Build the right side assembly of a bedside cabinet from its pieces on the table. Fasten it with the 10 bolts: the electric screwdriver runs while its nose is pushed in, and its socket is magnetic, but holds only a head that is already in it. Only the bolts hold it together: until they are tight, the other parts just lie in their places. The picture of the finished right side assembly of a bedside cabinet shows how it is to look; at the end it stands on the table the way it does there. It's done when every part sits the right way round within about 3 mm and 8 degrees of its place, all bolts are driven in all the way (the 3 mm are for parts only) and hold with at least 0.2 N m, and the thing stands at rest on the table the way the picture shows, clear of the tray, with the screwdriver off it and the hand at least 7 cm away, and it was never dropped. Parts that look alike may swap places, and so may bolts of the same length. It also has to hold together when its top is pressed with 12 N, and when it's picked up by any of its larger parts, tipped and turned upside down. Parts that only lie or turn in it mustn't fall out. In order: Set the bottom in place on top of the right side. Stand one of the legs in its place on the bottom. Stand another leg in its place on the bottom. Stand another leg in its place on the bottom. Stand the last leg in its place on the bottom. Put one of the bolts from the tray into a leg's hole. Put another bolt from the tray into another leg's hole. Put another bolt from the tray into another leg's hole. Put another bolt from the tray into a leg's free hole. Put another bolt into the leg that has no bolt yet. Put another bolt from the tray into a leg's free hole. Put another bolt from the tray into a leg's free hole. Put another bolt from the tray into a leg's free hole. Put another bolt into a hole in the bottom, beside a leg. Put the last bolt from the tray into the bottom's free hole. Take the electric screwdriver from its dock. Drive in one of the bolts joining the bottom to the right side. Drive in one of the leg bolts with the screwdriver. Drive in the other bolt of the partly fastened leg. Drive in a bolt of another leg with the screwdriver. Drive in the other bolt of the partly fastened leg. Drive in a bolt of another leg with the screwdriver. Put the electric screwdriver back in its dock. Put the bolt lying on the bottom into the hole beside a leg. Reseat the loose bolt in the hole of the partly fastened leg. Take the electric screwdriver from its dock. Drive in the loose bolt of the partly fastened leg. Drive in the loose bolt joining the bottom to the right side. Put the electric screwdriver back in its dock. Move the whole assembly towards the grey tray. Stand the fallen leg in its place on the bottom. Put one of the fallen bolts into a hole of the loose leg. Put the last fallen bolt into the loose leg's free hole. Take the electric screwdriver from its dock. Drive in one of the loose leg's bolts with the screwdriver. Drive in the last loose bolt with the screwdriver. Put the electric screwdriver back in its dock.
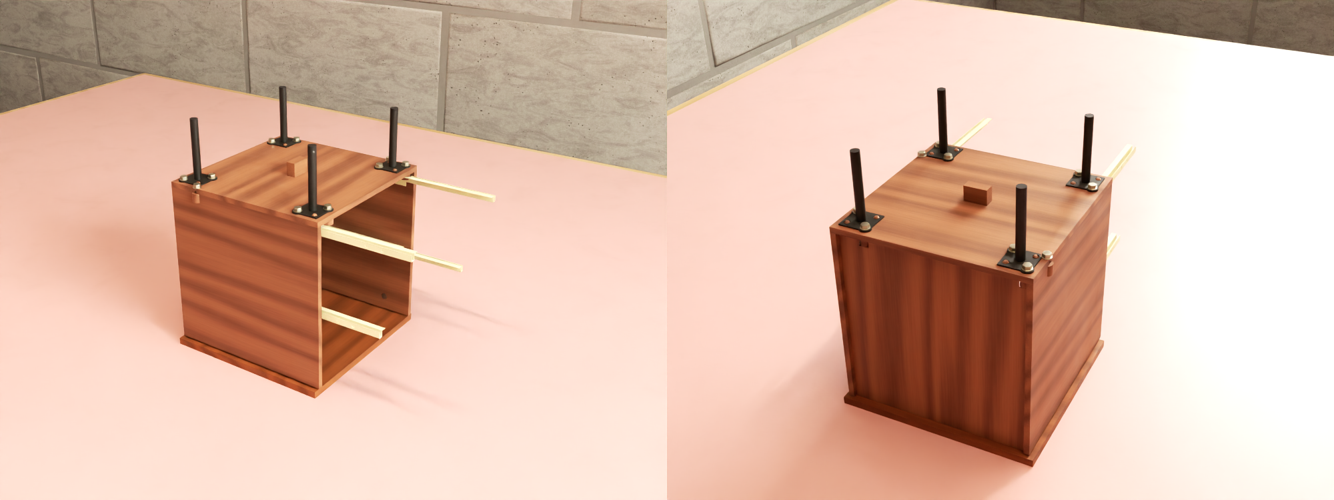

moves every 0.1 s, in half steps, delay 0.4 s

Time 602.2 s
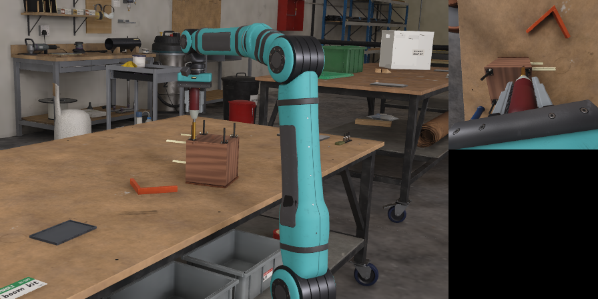C512 R478570748501600500400501509035

R499506498
hold
hold
hold
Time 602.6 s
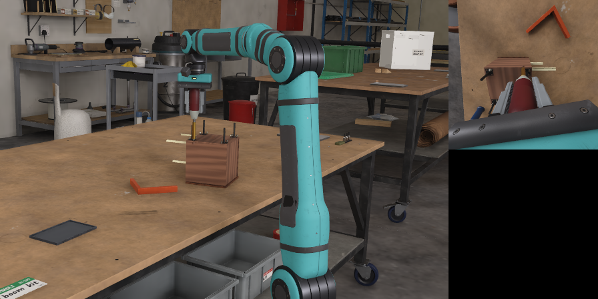C512 R478571748501600500400501509035

R501502498
hold
hold
hold
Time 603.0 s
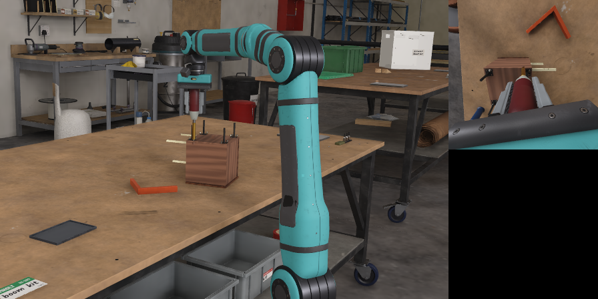C512 R478571748501600500400501509035

R501504498
R501506498
hold
R499506498
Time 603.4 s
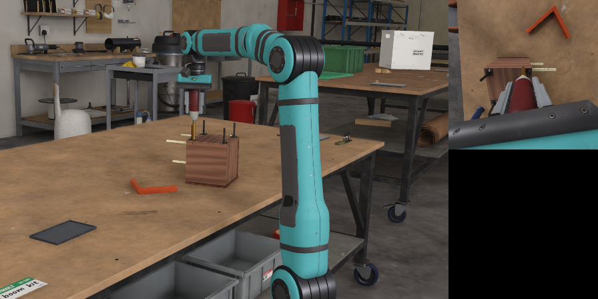C512 R478571747501600500400501509035

R499506498
hold
R502506499
R502506499
